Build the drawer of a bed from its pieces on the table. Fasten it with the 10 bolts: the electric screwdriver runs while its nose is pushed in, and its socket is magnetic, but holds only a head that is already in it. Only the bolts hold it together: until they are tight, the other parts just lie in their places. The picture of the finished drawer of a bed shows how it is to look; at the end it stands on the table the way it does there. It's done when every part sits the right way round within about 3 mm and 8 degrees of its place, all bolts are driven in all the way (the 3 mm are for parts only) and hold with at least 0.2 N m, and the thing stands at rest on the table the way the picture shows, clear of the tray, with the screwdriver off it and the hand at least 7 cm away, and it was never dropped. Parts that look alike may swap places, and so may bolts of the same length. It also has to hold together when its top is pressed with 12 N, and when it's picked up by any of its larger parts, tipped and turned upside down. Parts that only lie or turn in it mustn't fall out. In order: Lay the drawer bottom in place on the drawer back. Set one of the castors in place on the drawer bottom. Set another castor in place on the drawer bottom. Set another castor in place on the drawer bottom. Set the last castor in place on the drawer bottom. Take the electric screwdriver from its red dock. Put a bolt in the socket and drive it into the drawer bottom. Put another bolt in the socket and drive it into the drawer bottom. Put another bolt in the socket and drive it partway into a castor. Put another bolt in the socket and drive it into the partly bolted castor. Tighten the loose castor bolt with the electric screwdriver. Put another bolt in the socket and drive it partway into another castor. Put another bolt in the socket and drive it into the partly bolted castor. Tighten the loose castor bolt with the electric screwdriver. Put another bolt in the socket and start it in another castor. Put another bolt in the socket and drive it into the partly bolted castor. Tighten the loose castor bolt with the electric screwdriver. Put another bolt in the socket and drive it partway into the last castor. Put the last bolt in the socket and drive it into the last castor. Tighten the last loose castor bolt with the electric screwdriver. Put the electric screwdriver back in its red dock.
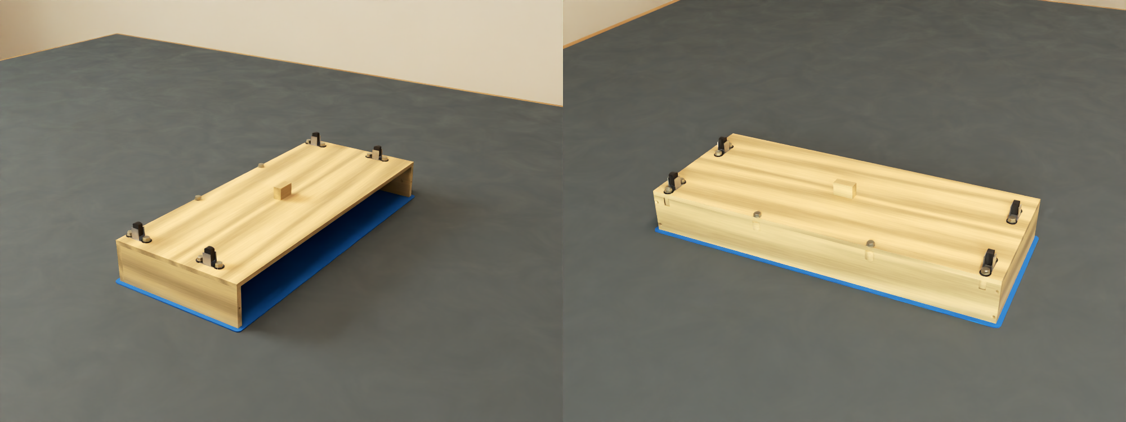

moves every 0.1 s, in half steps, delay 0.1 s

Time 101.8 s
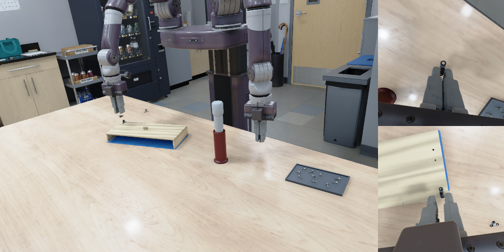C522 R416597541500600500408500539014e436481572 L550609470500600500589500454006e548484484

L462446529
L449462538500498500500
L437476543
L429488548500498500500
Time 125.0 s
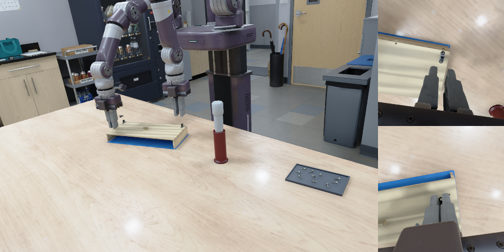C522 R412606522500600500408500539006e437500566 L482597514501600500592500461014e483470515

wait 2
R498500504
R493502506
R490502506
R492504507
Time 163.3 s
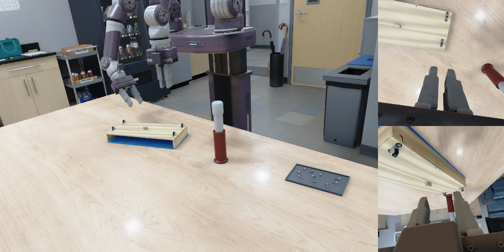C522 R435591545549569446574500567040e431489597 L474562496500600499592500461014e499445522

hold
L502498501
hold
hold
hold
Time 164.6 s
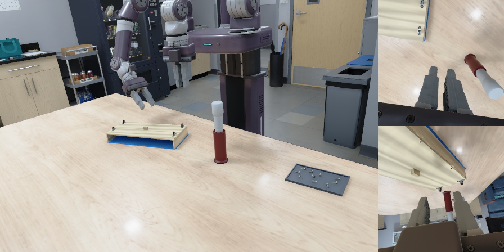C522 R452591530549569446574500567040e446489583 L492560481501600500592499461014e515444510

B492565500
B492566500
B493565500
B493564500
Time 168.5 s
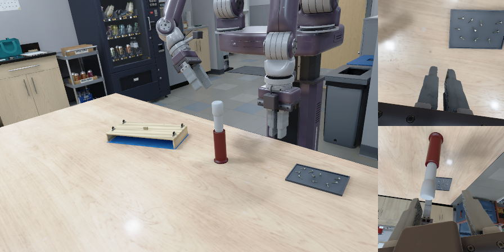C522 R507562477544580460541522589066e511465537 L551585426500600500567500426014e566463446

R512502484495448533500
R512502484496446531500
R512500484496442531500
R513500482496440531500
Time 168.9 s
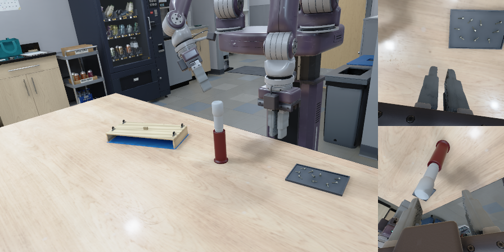C522 R509563473536590474494530595066e516464532 L551585426500600500567500426014e566463446

R511500481497440530500
R509500480500440529500e524512478
R509498480500440529500
R511498481502440528500
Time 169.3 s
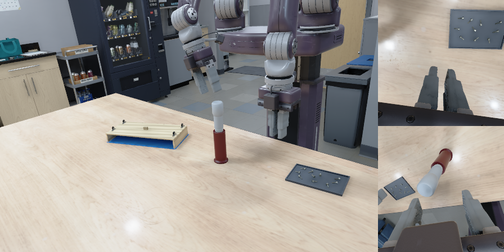C522 R511564469524596486445525580066e521465526 L551586425500600500567500426014e566463447

R511496481503438526500
R512500484505442522500e520498467
R511500485506448520500
R508502488506458516500e516498472
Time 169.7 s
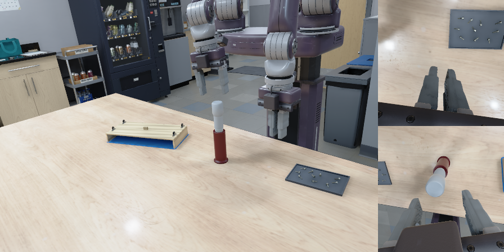C522 R514564464509600496412509546066e526466520 L551585426500600500568500426014e566463447

R505502494504470511500 Le499504502
R503496495502484505500e505502489
hold
hold
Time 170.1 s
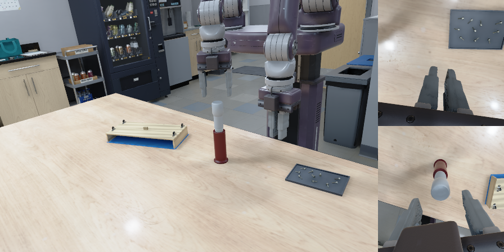C522 R515564462500600501403500524066e528467516 L551586426500600500567500426014e566463446

hold
hold
hold
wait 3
R499504502
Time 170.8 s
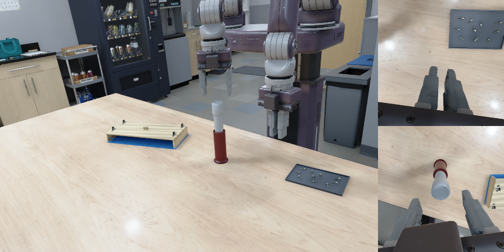C522 R515564461500600501403500524066e528466516 L551586425500600500568500426014e566463446

R500514500
R503524499
R503536499
R501544498
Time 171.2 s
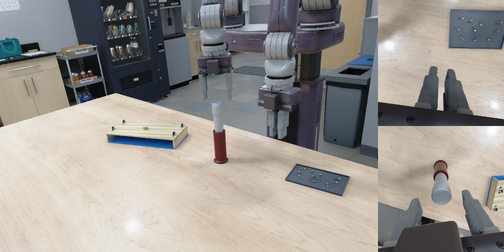C522 R515568461500600501403500524066e528468515 L551586425500600500568500426014e566463446

R499544502
R498544504
R497546505
R500546504
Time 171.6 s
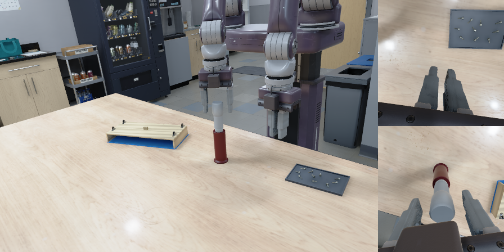C522 R515578460500600501403500524066e527475512 L551586425500600500568500426014e566463446

R501546503
R502538501
R501530503
R500518504
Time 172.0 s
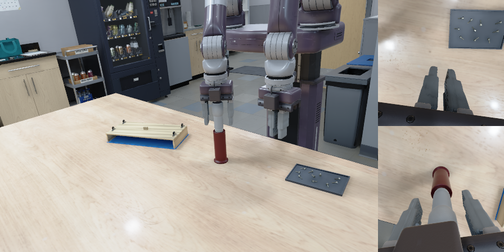C522 R515588460500600501403500524066e527482509 L551586425500600500568500426014e566463446

hold
hold
R499498502
hold
L499498502
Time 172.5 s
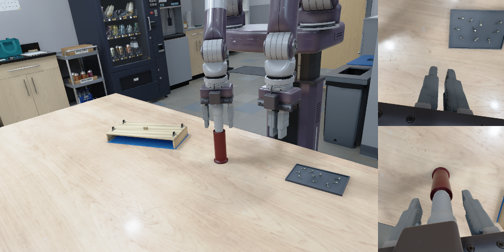C522 R515590461500600501403500524066e527484509 L551585425500600500568500426014e566463446

hold
R501498503500500500460
R501498503500500500460
R501498503499500502460
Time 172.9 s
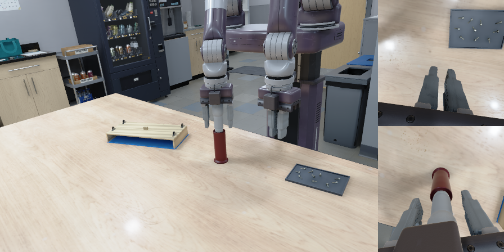C522 R515590460500600501403500524048e527484509 L551586425500600500567500426014e566463446

R501498503498500499465
hold
R501498503500500500500
hold
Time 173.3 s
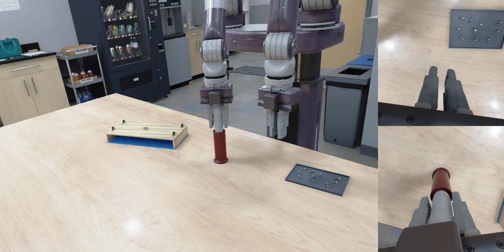C522 R515590460500600500403500524035e527484509 L551586425500600500568500426014e566463446

hold
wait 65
R501490503
R501480503
R501460503
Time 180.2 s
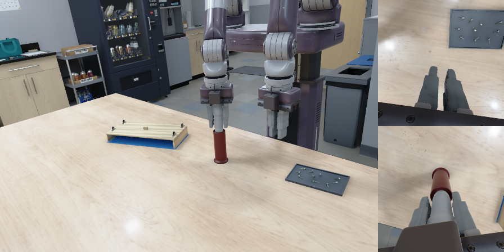C522 R515589461500600501403500524035e527483509 L551586425500600500568500426014e566463446

R503444504
R502430501
R499422502
R497418501
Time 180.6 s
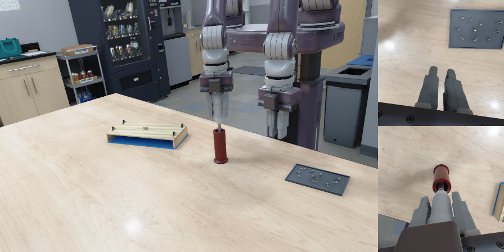C522 R515579461500600500403500524035e528475512 L551586425500600500568500426014e566463446

R496420500
R497428501
R499436502e501458507
R498452504
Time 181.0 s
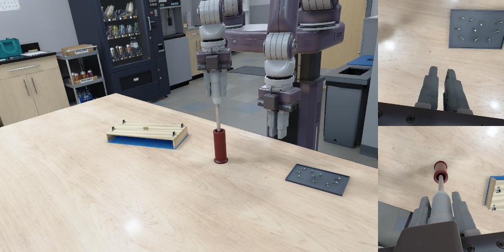C522 R515562460500600500403500524035e528465516 L551586425500600500568500426014e566463446

R498470504
R500486504
hold
hold
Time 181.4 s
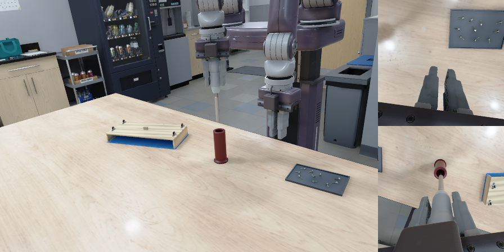C522 R514555460500600501403500524035e528460517 L551586425500600500568500426014e565462445

R499496502
hold
hold
B500497500
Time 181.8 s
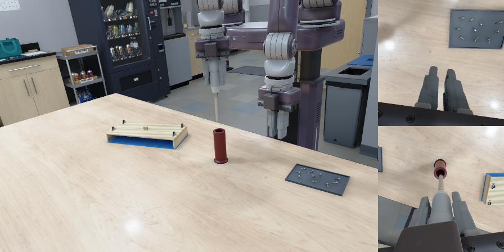C522 R514555460500600501403500524035e528460517 L551586425500600500568500426014e565462445

B502487500
B504472500
B505459499
B507449499
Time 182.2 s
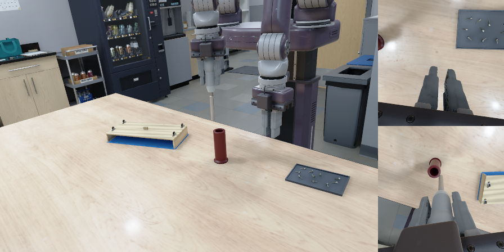C522 R509555465500600501403499524035e524460521 L546586430499600501568501426014e560462449

B508445499
B507446500
B506453500
B505464499
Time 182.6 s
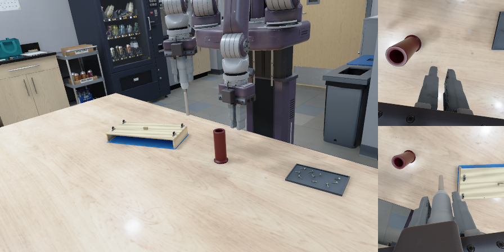C522 R489555482501600500403501524035e506460536 L526585447500600500567500426014e542462464

B503479499
hold
hold
hold
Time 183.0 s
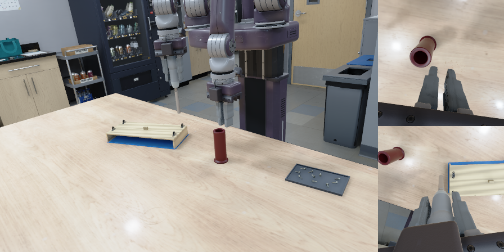C522 R483555487500600500403500524035e498460543 L520585452500600500567500426014e534462471

hold
hold
hold
hold
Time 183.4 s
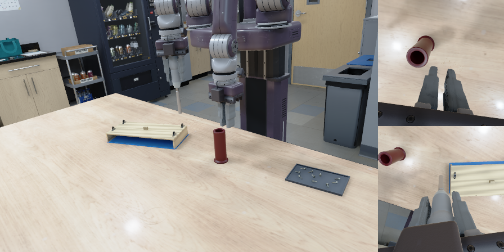C522 R484555486500600501403500524035e498460542 L520586451500600500567500426014e534462471

hold
hold
hold
hold
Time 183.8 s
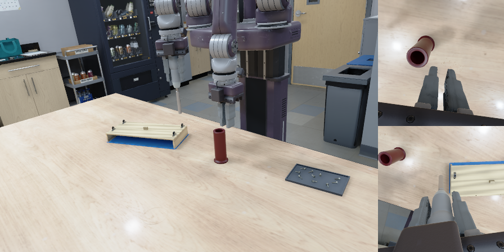C522 R484555486500600501403500524035e498460542 L521586451500600500567500426014e534462471

hold
hold
L504498500500500500495
L515498496
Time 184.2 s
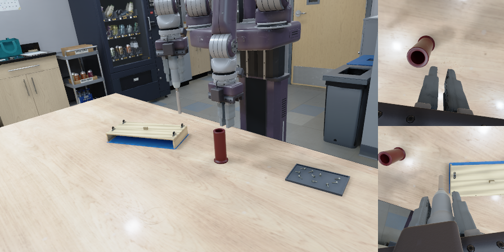C522 R484555486500600501403500524035e498460542 L520586451500600500567500426014e534462471

L529500489500498500500
L547502480500496500500
L566502473500494500500
L579502464498494499500
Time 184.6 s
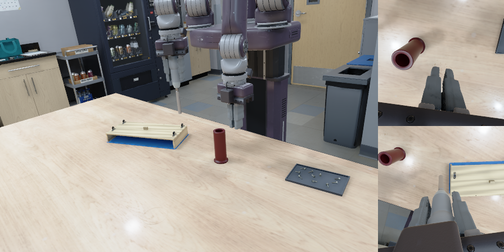C522 R484555486500600501403500524035e498460542 L529586447500600501569501427008e539463468

L587502457498492499500
L589502456498492499500
L590500454498492499500
L590500454499492497500
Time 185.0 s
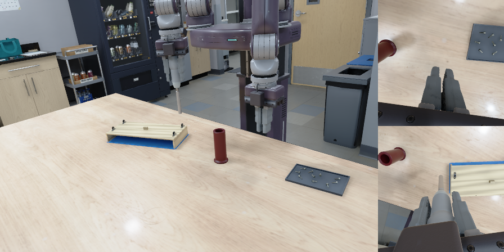C522 R484555486500600501403500524035e498460542 L547587437499600500573501431008e553464461

L590502454499492497500
L586502459499494497500
L579504464498494499500
L569506471498494499500
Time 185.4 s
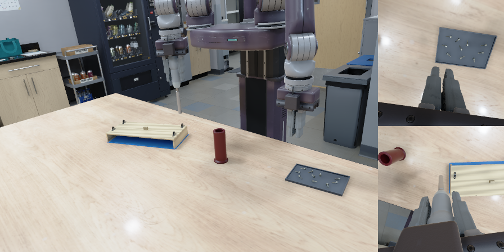C522 R484555486500600501403500524035e498460543 L566588427500600501576501435008e567466456

L558506474499494497500
L542502482
L525498490498498499500
L510496498
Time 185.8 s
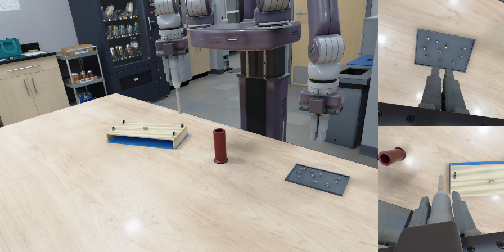C522 R484555486500600501403500524035e498460543 L578590422500600501578500438008e576470454

hold
hold
L501498503
hold
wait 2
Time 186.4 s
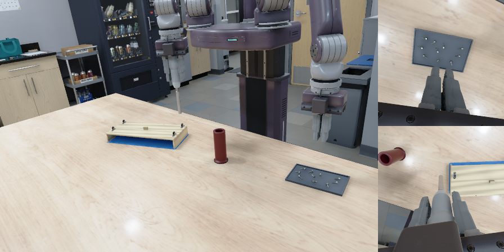C522 R484555486500600501403500524035e498460543 L578589422500600500579500438008e578470454

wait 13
L501498503500502500500
L501500503500508500500
L504504502500518500500
L508510502500534500500
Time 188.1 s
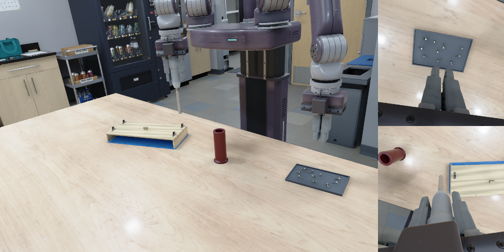C522 R484555486500600501403500524035e498460543 L578590422500600500577500436008e578470454

L513514501500550500500
L514516502500560500500
L514518502500564500500
L515520501498568499500
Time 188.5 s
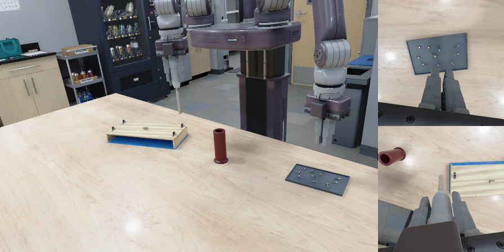C522 R484555486500600501403500524035e498460543 L581593422500600501550501414008e579473453

L514520498498568499500
L513520500500568500500
L513520500500564500500
L516526499498554499500
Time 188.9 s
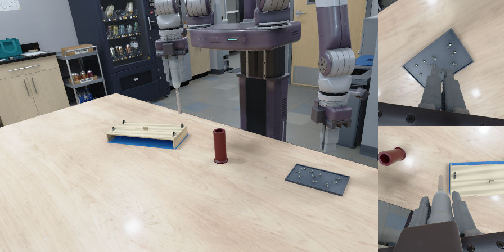C522 R484555486500600501403500524035e498460543 L584598421500600501501501400008e581478452

L516534499498544499500
L515538501500528500500
L514536498497514501500
L510528498
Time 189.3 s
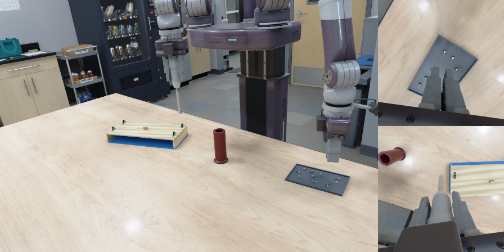C522 R484555486500600501403500524035e498460543 L587606420500600501468501405008e584486451

L504516500
L501506503
hold
L499498502500500500500
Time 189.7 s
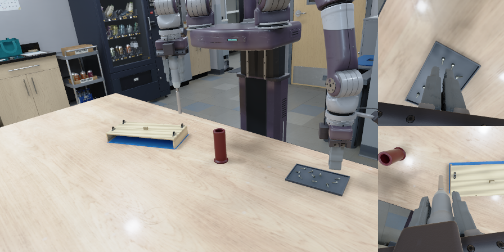C522 R484555486500600501403500524035e498460543 L588611420500600500466500406008e585490450

hold
hold
hold
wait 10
L499504502
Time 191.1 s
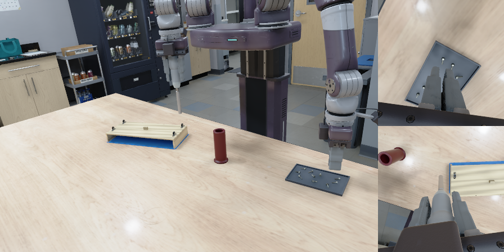C522 R484555486500600501403500524035e498460543 L588611420500600500466500406008e585490450

L499512502500498500500
L496520503500496500500
L495526502500494500500
L496524500
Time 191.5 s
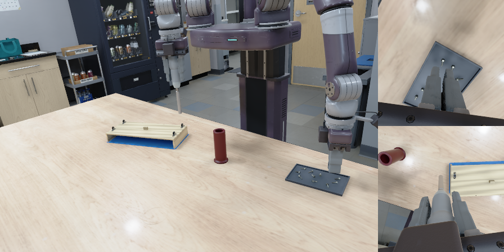C522 R484555486500600501403500524035e498460543 L588614420500600500467500406008e585493450

L497516501498498499500
L501512503
L503512504
L504508502500500500500
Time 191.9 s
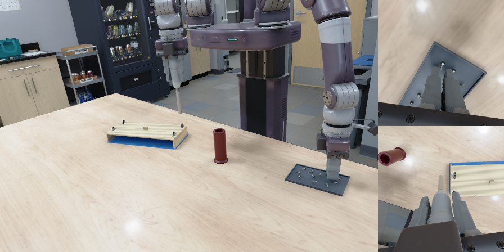C522 R484555486500600501403500524035e498460543 L587618419500600500469500405008e584498450

L502504501
hold
hold
hold
hold
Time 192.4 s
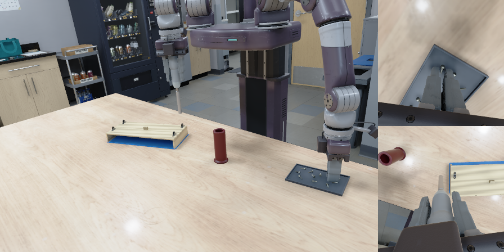C522 R484555486500600501403500524035e498460542 L588620419500600500469500405009e584500450

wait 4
L499498502500500500492
hold
hold
L501498503
hold
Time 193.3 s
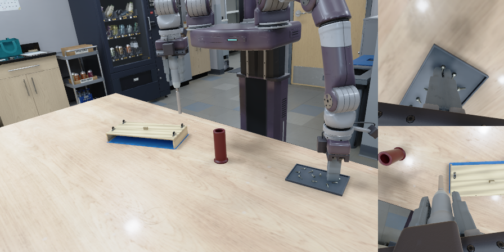C522 R484555486500600501403500524035e498460542 L588620419500600500469500405002e584500450

hold
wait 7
R497496505499502497500 L501492503
R493496510496504494500 L499484502
R483496518493508490500e481484509 L496468505
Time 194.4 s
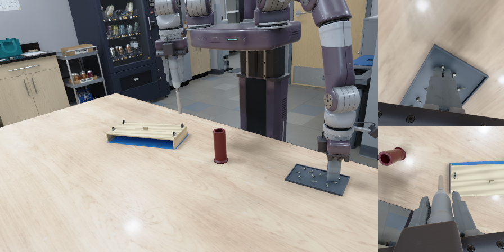C522 R484555486501600500403501525035e498460543 L588620419500600500469500405002e584499450

R475492526492512485500 L493450506
R470492535489516481500 L489442510500498500500
R466494539488518479500 L481440517502494501500
R466492539487520476500 L468444525505482504500
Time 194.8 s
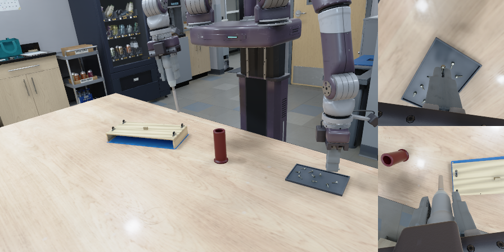C522 R479555491512599493407513533035e492456547 L586611420501600500470500405002e583490450

R469494538487522476500 L456456532509468509500
R471496539485524475500 L447470542512454512500
R471496544485524475500 L443480551516444512500
R472500546485524475500 L439486555519438511500
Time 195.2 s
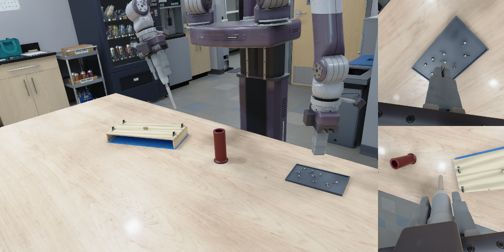C522 R472554499527594479418534545035e484455555 L577601426495600504492504400002e579480451

R474504545487524476500 L436488556521436512500
R477506540486524478500 L433492557524436509500
R479506536486522478500 L433492557525436507500
R486512529489518481500 L433492559527438504500
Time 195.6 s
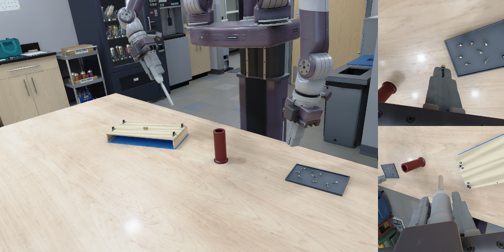C522 R466555507539584463435554554035e477457564 L564599438484598514538520410002e574477452

R495520520492514485500 L433492559530438503500
R504522506495510491500 L431492558532440502500
R510522498497506496500 L433492557534440498500
R511516496 L433490559536442495500
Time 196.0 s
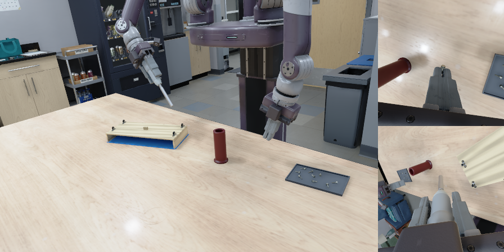C522 R464559511543577453448564557035e473461567 L549598450474593525573536442002e566477453

R508510497 L431490563537442493500
L425490562536446490500
R501498503 L417490558534448489500
L415490555530452488500
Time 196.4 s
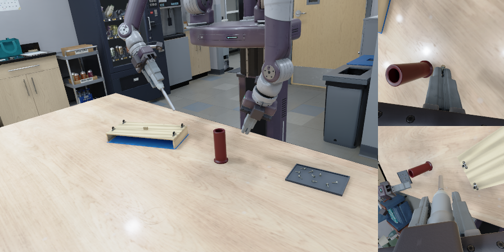C522 R466562510543576452449564557035e473463566 L533596463467587536591539488002e556478455

L413492554529454485500
L411492549529456485500
L408492545526456486500
L407490547526456486500
